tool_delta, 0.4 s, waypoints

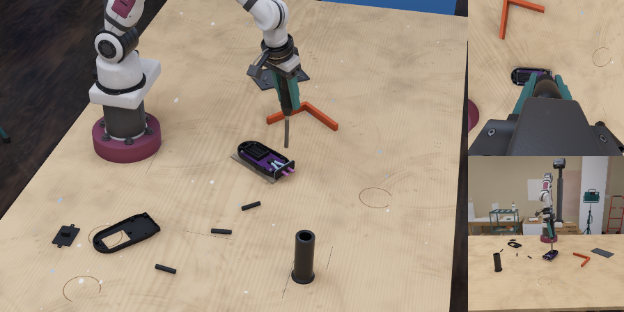R 116 966 1483, 19 97 18, 68 0 -73, 32. Camera 1160, -1 60 80, 100 1 0

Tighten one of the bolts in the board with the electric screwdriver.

R464501505500499500468
